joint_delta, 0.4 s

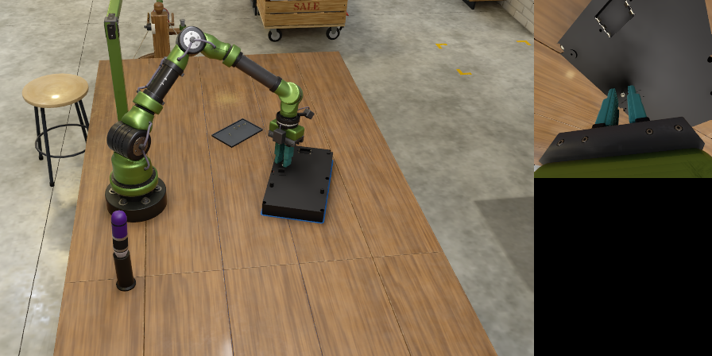R joints -45 45 -48 94 13 72 103, 434 83 819, -7 -7 -100, 70 -71 0, 20. Camera 143 -1389 1902, 13 78 -61, 99 -14 3

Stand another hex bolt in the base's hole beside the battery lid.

R463494439549585483677500
